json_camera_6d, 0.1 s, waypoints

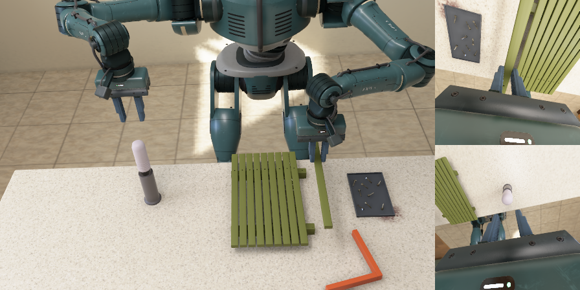R -202 -70 1104, 9 72 69, -100 4 8, 34. L 252 29 1174, 9 72 69, -100 4 8, 17. Base. Camera 986, -8 -72 -69
{"right": {"position": [-0.202, -0.070, 1.104], "rotation": [-0.028, 0.691, -0.722, -0.996, 0.044, 0.081], "gripper": 0.034}, "left": {"position": [0.252, 0.029, 1.174], "rotation": [-0.030, 0.696, -0.717, -0.996, 0.041, 0.081], "gripper": 0.017}, "base": [0.000, 0.000, 0.000]}

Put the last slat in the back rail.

{"right": {"position": [-0.202, -0.070, 1.104], "rotation": [-0.028, 0.691, -0.722, -0.996, 0.044, 0.081], "gripper": 0.034}, "left": {"position": [0.237, 0.059, 1.231], "rotation": [-0.029, 0.696, -0.717, -0.996, 0.042, 0.080], "gripper": 0.000}, "base": [0.000, 0.000, 0.000]}
